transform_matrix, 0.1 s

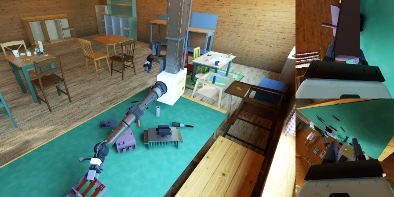R 417 -234 211, -20 74 -65, -38 -67 -64, 41. L -3 1062 108, -36 87 -33, 9 -32 -94, 42. Base. Camera -586 1422 1024, 44 -73 -53, -86 -52 0
right matrix: 0.903 -0.381 -0.198 0.417 -0.120 -0.667 0.735 -0.234 -0.412 -0.640 -0.648 0.211; gripper: 0.041
left matrix: 0.929 0.093 -0.359 -0.003 0.369 -0.317 0.874 1.062 -0.033 -0.944 -0.329 0.108; gripper: 0.042
base: 0.000 0.000 0.000

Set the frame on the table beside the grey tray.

right matrix: 0.903 -0.381 -0.197 0.418 -0.120 -0.667 0.735 -0.234 -0.412 -0.641 -0.648 0.211
left matrix: 0.930 0.097 -0.356 0.004 0.367 -0.324 0.872 1.049 -0.030 -0.941 -0.337 0.107; gripper: 0.032
